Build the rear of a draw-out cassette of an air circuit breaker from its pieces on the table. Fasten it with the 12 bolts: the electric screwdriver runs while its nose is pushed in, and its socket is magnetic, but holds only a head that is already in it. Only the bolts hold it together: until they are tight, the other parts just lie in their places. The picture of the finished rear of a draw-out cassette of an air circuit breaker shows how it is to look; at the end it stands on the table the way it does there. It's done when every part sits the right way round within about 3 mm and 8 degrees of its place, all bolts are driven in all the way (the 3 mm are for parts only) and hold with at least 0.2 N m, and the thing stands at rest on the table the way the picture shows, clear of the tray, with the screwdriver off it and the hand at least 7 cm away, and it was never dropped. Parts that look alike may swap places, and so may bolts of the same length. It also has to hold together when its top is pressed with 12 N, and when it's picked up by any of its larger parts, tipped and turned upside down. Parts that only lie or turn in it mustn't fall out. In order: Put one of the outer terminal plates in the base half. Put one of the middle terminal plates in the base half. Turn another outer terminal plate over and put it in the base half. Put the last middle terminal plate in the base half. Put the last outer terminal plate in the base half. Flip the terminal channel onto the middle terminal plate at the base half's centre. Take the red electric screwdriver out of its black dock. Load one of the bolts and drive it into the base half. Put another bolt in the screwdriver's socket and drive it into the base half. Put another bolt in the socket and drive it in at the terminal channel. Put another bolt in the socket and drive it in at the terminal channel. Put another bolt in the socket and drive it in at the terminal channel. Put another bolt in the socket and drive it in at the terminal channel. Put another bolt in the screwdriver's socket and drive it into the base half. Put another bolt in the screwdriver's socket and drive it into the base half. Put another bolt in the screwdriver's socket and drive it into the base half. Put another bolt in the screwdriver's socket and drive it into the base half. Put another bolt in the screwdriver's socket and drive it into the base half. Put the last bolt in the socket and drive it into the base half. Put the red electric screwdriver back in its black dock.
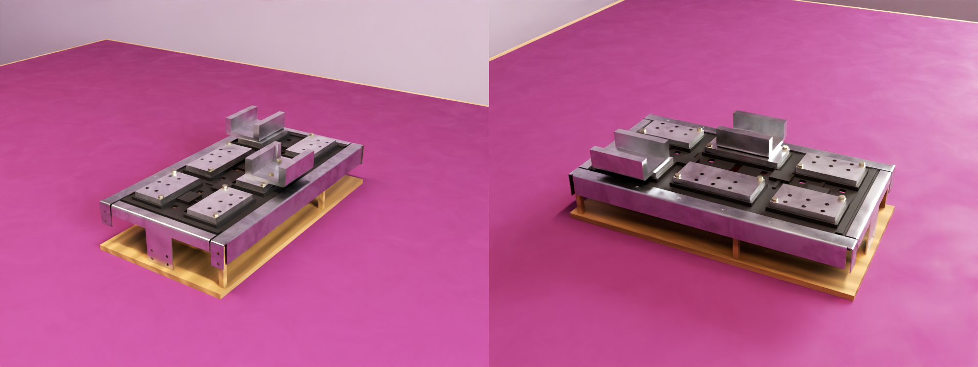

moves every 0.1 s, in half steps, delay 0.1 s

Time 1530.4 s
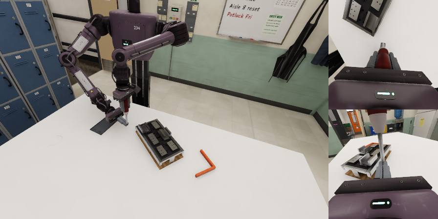C537 R457664416581516444443501418001e358595482 L457634417501600500448500415033e520536443

hold
hold
R502498501
R494496505
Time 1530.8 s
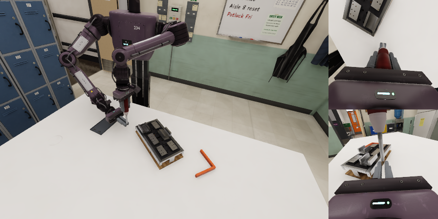C537 R457664416581517444443501418008e358595482 L457633417501600500448500415033e520536443

R480494515
R466498525504500508500 L508492503500504500500
R456508533513500523505 L515482506500508500500
R450520534523500537500 L530482509500514500500
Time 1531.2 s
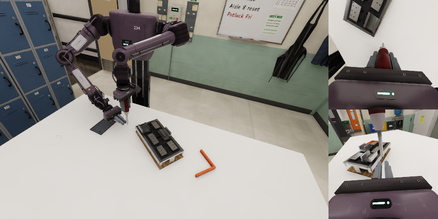C537 R451664420580522444443500418008e354593484 L458633417501600500446501416033e520536444

R451530537531498550500 L551490513500524500500e541484511
R450536538537496556500 L571498517500532500500
R449536540539498560505e490432469 L584500519500538500500
R446536540540498561497 L590504520502542501500
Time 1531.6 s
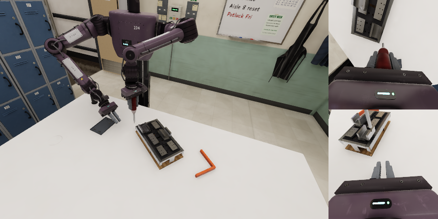C537 R439671428564563456444499417013e344578483 L470631419501600500430501429033e530532446

R443534541540496561500 L590504520502542501500e568488532
R441530540537498559500 L590504520500542500500
R444524537535498555500 L587504521500544500500
R451518532532498549500 L582506522500542500500
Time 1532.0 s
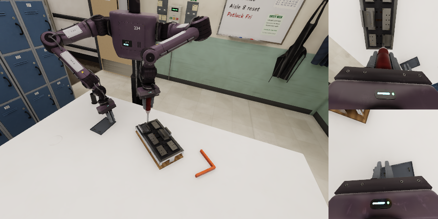C537 R427678437529594480446498416010e348568474 L490633423500600500410500456033e547530454

R460514526526498540500 L576506520500538500500e561516539
R472510520519500530500 L564510517500530500500
R481506514514500519500 L544518510498520499500
R489504509509500511500 L522522507498512499500e513524506
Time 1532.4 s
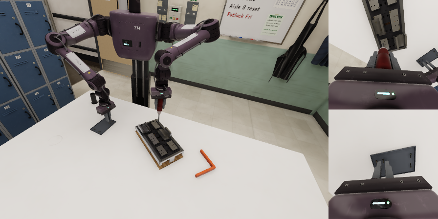C537 R419681442503600497447499415010e359566464 L506636426500600500402500480033e560532463

L505518503
L499510502e499518494
R499498502
hold
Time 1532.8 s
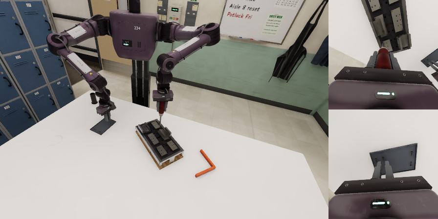C537 R418681443500600500447500415010e362566463 L508640427500600499401500484033e563536464

hold
hold
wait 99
R499500502 L499498502
R496510502 L499502502
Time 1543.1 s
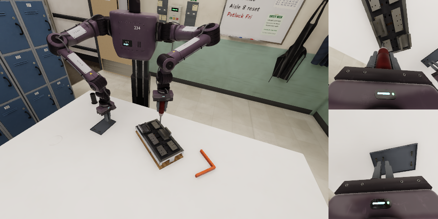C537 R418681443500600500448500415010e362566463 L508640427500600499401500484033e563537464

R495522504 L498504499
R495524504 L498504499
R496520502 L499504502
R501514503 L501504503
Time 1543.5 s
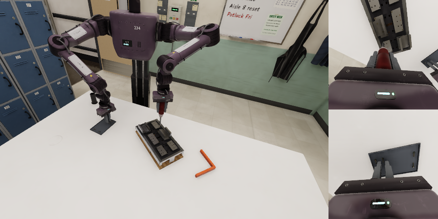C537 R417685443500600500447500415010e363569463 L508641426500600499401500484033e562537463

R501508503 L501502503
R499506502
R499504502 L498498503
R499502502
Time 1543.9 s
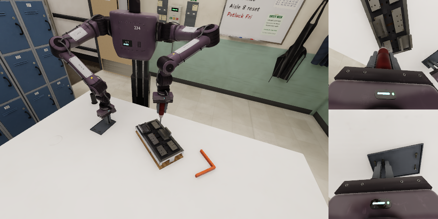C537 R417688443500600500447500415010e364570463 L508642426500600499401500484033e562538463

hold
L499498502
R499500502499500502490
hold
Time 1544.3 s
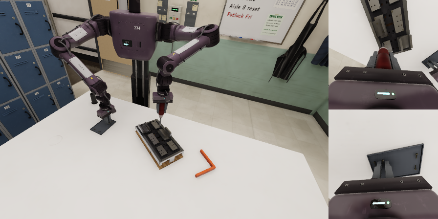C537 R417688443500600500448500415010e364570463 L508643426500600499401500484033e562538463

L501496503
hold
R499500502498500499500
hold
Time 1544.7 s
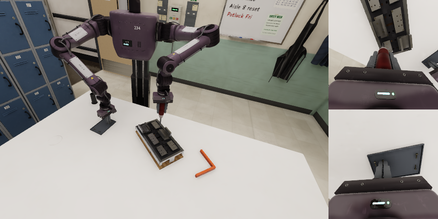C537 R417688443499600500448499415002e364570463 L508643426500600499401500484033e563538463

hold
L498496503
hold
L496496502
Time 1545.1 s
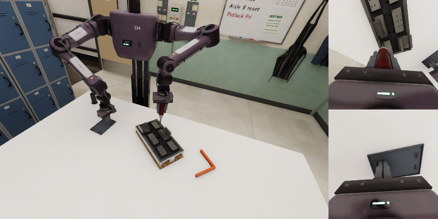C537 R417688443500600499448499415002e364570463 L508643426500600499401500484033e563538463

L497498501
L500498500
hold
L499496504500500500500
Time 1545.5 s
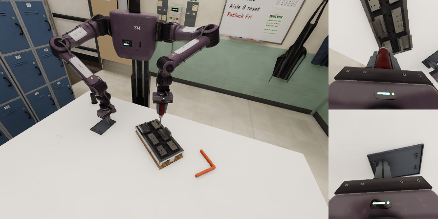C537 R417688443500600499448499415002e364570463 L508643426500600500401500484033e562538463

L499498504
hold
L499500502
hold
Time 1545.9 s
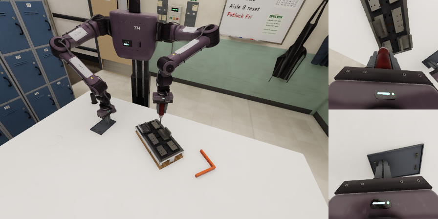C537 R417688443499600499448499415002e364570463 L508643426500600499401500484033e562538463

hold
hold
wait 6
R499498502
R499496502 L498498503
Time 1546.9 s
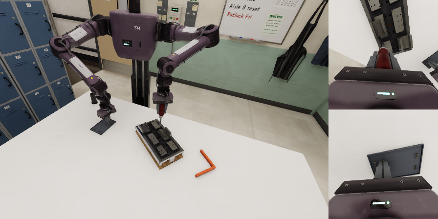C537 R417688443499600499448499415002e364570463 L508643426500600500401500484033e562538463

R499492502 L498500503
R499490502 L499502502
R499488502
R499488502 L501500503
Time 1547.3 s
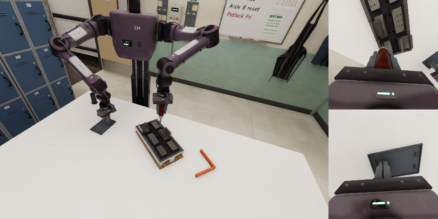C537 R417687443499600499448499415002e363570463 L508644426500600500401500484033e562539462

R499488502
R499488502 L498498506
R499488502
R498488503 L498498503
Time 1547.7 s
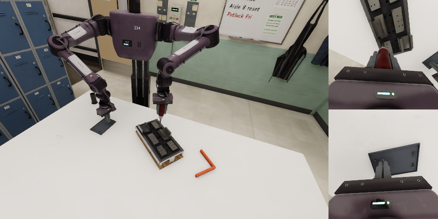C537 R417684443500600499448499415002e363568463 L508644426500600499401500484033e562539463

R498488503 L498502503
R499488502 L499504504
R499492502 L501508506e503518499
L503510507
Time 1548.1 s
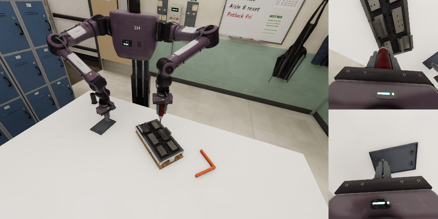C537 R417682443500600499448499415002e362567463 L508645426500600499401500484033e562539462

hold
L501506506
hold
hold
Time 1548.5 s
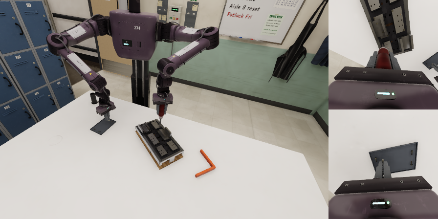C537 R417682443499600499448499415002e362567463 L508645426500600499401500484033e563541463

L501506506
hold
hold
hold
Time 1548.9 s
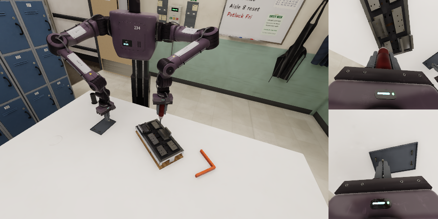C537 R417682443500600499448499415002e362567463 L508645426500600499401500484033e563541463

L501506506
hold
hold
L501506506
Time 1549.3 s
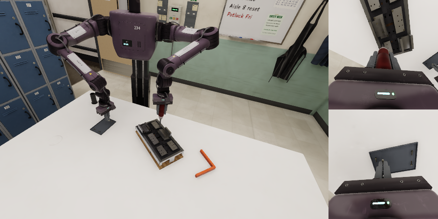C537 R417682443500600499448499415002e362567463 L508645426500600499401500484033e563541463

L501508506
hold
hold
hold
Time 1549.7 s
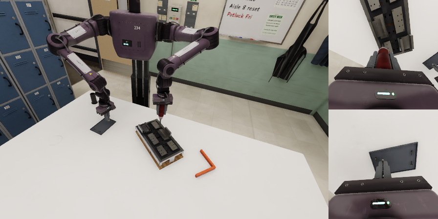C537 R417682443500600499448499415002e362567463 L508646426500600499401500484033e563541463

hold
hold
hold
hold
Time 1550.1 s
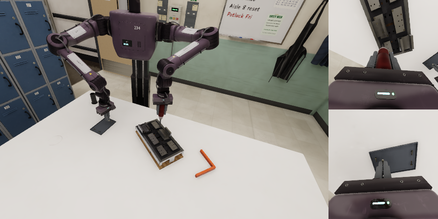C537 R417682443500600499448499415002e362567463 L508646426500600499401500484033e563541463

L501508506
hold
L500506507
hold
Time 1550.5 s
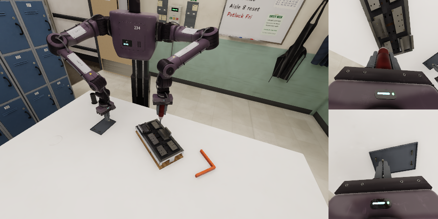C537 R417682443500600499448499415002e362567463 L508646426500600499401500484033e563541463

hold
L501506506
hold
hold
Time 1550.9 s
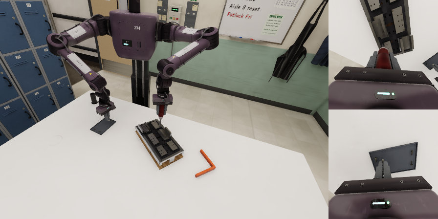C537 R417682443500600499448499415002e362567463 L508646426500600499401500484033e563541463

hold
hold
hold
L501506506
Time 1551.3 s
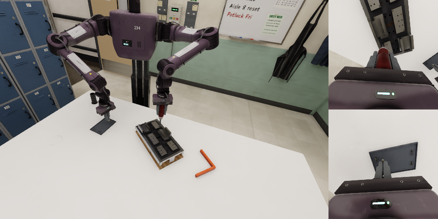C537 R417682443500600499448499415002e362567463 L508646426500600499401500484033e563541463

hold
hold
L501508506
hold
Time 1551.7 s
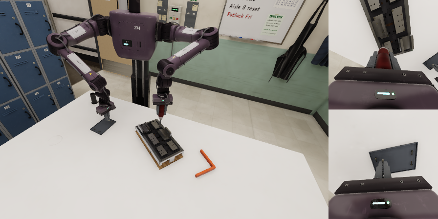C537 R417682443500600499448499415002e362567463 L508646426500600499401500484033e563541463

hold
hold
hold
hold
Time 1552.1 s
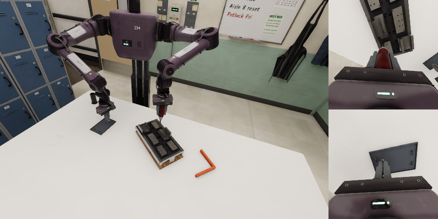C537 R417682443500600499448499415002e362567463 L508646426500600499401500484033e563541463

hold
hold
hold
L500506507
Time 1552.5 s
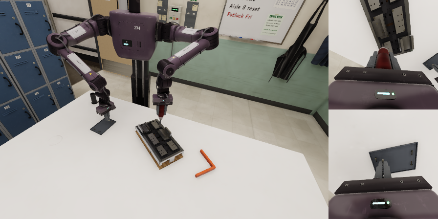C537 R417682443500600499448499415002e362567463 L508646426500600499402500483033e563542463

hold
hold
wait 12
R502498501
R511496495494500491500 L501500503
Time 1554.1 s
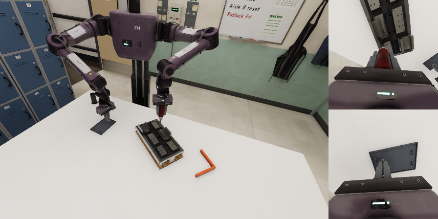C537 R417682443499600499448499415002e362567463 L508646426500600499401500484033e563542463

R522492486487500479500 L500492500
R532488478480500469500 L499486502
R542482473472502459500e448500537 L497480501
R553476468466502450500 L493466500500506500500
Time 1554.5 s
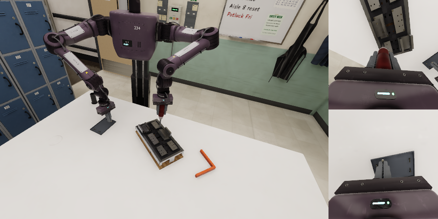C537 R423680439517598488447499415002e356567467 L508645426500600500401500484033e563541463

R560470466463502444500 L484460501500512500500
R562466462461502440500 L466466496500524500500
R560464459460502439500 L450476492501538498500
R557464459460502439500 L440482488498548499500
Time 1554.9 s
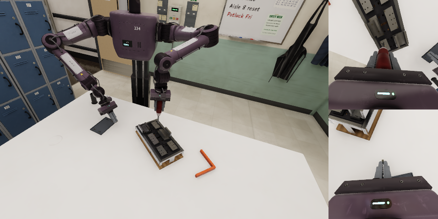C537 R437674431554576463445498416002e346571478 L503638425500600500400500498033e561538462

R556464461461502440500 L436486488500552500500
R555464465463502444500 L435486489500552500500
R552466470466502450500 L435484489499552502500
R546474476476502464500 L435484492499554502500e440482471
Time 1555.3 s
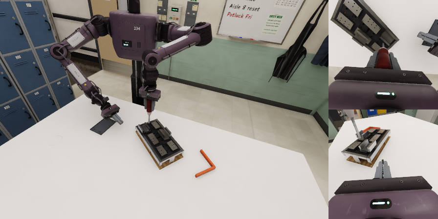C537 R449667422578534447443499418002e349585483 L488635422500600500407500538033e550536454

R540484481486500478500 L436486490500554500500
R530492484493500488500 L435486489500552500500
R520498489 L435486489499552502500
L436486490499550502500
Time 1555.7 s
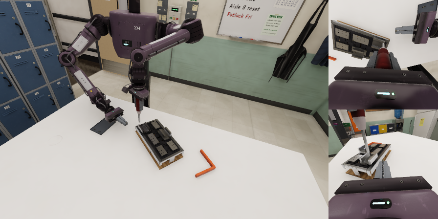C537 R457664417581516444443500418002e357595483 L473632419500600500431500572033e536532448

R502500501 L444486493500544500500
L453488494500538500500
L465490495499530502500
L478492497499520502500
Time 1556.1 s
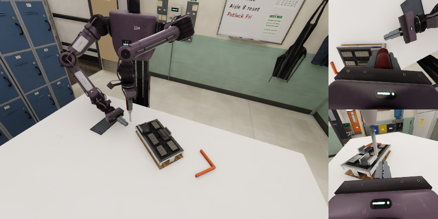C537 R457664416581517444443500418002e358595483 L462631418500600500455500589033e525530446

L488494499500512500500
L494496501500506500500
hold
hold
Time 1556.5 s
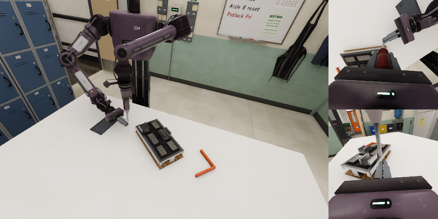C537 R457664416581517444443500418002e358595483 L458630417500600500465500594033e521529445

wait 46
L499500502
L494504501
L493508503
L495508504
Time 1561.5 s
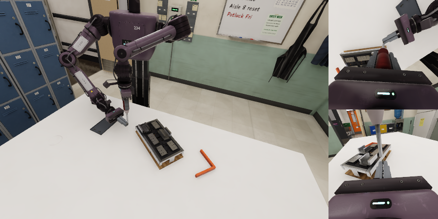C537 R457664416581517444443500418002e358595483 L458631417499600500465500594033e520530445

L498506503
L501504503
L502502501
L502500501
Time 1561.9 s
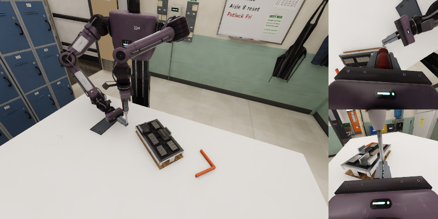C537 R457664416581517444443500418002e358595483 L457633417500600500465500594033e519531444

L502498501500490500500
L503498502500472500500
L503498502500456500500
R502496501 L503498502498450499500e499510497
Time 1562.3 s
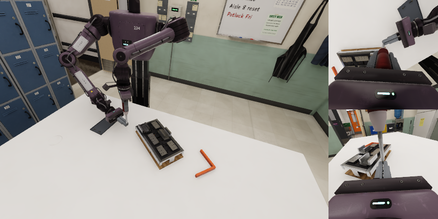C537 R457664416581517444443500418002e358595482 L457633416499600500456500590033e520532444

L502498504498448499500
L501498506500446500500
L501500506500446500500
L499500504500446500500
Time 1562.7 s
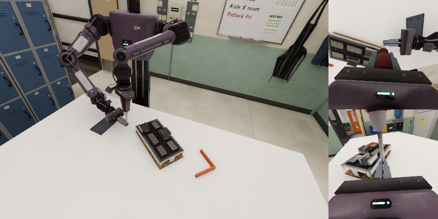C537 R457664416581517444443500418002e358595482 L457633417500600499424500565033e521535444

R502496501498500499500 L499498502501446498500
L499498502502448501500e492508497
L501500503502446501500e493494500
L502500501500440500500
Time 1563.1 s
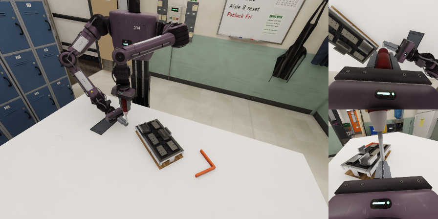C537 R457664416581517444443500418002e359595483 L457633417500600500404501528033e521537443

L502498501500436500500e498506499
L503498502499432502500e497496501
L502498504500430500500
L502498504500428500500e497508498
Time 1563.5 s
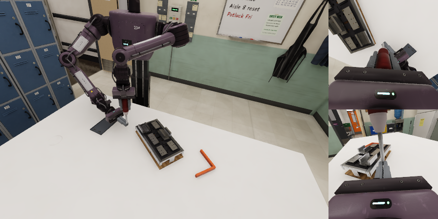C537 R457664416581516444443500418002e359595483 L457634416500600500402500479033e521537443

L499498504500430500500e493496500
L502498504500434500500
L502498504500442500500
L501498503500452500500e497506498
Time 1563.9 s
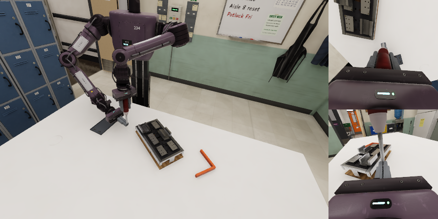C537 R457664416581516444443500418001e358595482 L457634417500600500426500432033e521537443

L503498502500466500500e490492500
L502498504500482500500
L501498503e492494502
hold
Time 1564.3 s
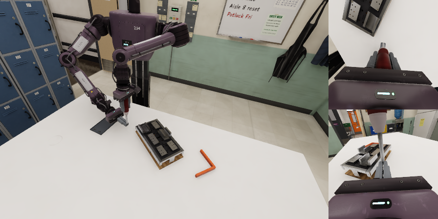C537 R457664416581516444443500418002e358596482 L457634417500600500447500415033e521537443

hold
L502498504500500500500
hold
hold
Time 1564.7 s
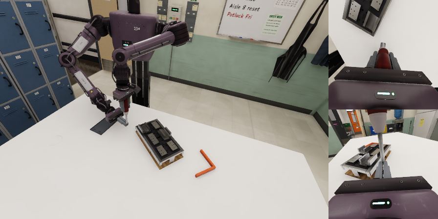C537 R457664416581516444443500418002e358596482 L457634417500600500447500415033e520536444

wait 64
R501498503500500500514
R501498503500500500507
hold
L502498501
hold
